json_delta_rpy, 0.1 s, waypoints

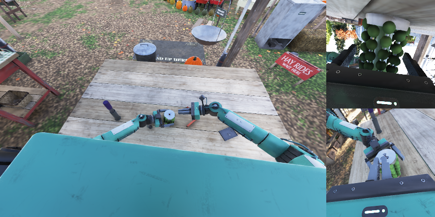R 492 -59 172, -1 94 -33, 98 -5 -17, 6. L 497 3 71, 34 -92 -18, 94 35 0, 110. Base. Camera 123 8 791, 52 7 -85, 12 -99 0

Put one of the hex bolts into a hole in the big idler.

{"right": {"position": {"x": 0.2, "y": 45.9, "z": 6.3}, "rotation": {"roll": 9.9, "pitch": -7.3, "yaw": 1.0}, "grip": 0.00}, "left": {"position": {"x": 0.8, "y": -0.2, "z": 0.3}, "rotation": {"roll": 0.1, "pitch": -0.1, "yaw": 0.0}}}
